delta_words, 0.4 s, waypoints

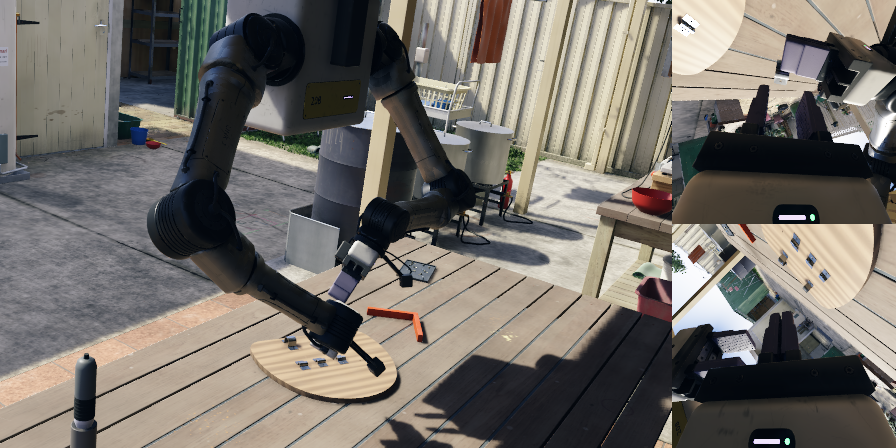R 83 636 1323, 5 48 88, -42 81 -42, 1. L 82 572 1360, -43 82 -38, -5 -44 -90, 36. Base. Camera 801, 4 30 95, 99 -13 0

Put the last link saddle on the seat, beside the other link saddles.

R right 9 up 3 near 1 tipaway 2 tipleft 1 close 1 L left 1 tipaway 0 B500500500
